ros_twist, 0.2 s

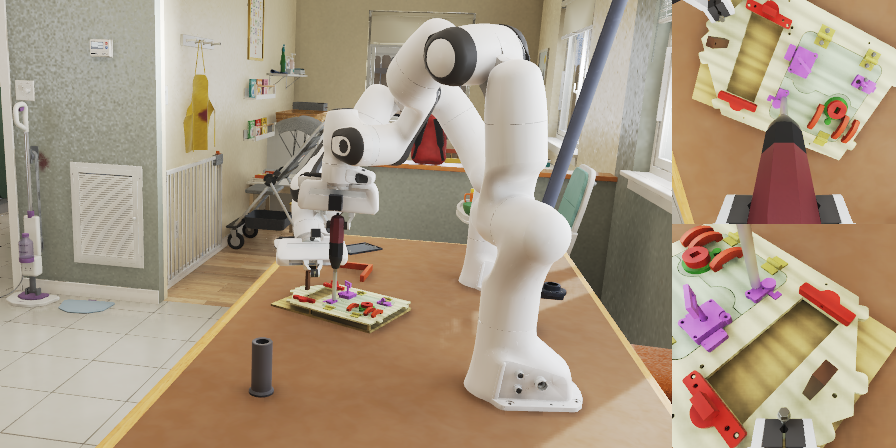R 534 -113 61, -27 74 -62, 94 34 0, 2. L 455 15 232, 0 -2 -100, -100 0 0, 34. Camera 208 1623 590, 15 -96 -22, -99 -16 4

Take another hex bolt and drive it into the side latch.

right_twist: {linear: {x: -0.008, y: 0.013, z: -0.030}, angular: {x: 0.00, y: 0.00, z: 0.00}}
right_gripper: {position: 0.000}
left_twist: {linear: {x: 0.000, y: 0.000, z: 0.000}, angular: {x: 0.00, y: 0.00, z: 0.00}}
left_gripper: {position: 0.000}
